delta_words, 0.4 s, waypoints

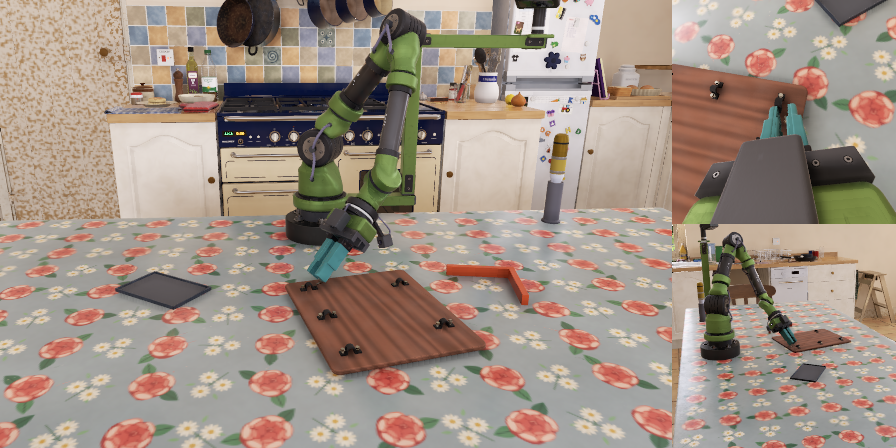R -28 398 944, -55 70 -45, -64 0 77, 13. Camera 433, 0 31 95, 100 -1 0

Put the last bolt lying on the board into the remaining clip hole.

R right 3 down 5 away 1 tipnear 5 tipleft 5
